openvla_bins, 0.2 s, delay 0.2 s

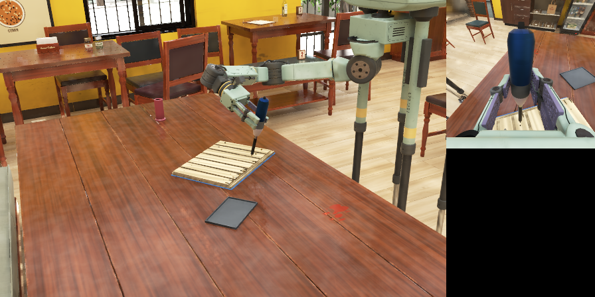R 117 -96 1538, 63 64 -43, -72 30 -62, 37. Base. Camera 690, -5 -92 -39

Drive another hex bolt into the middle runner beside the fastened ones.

126 129 131 127 128 127 42 128 128 128
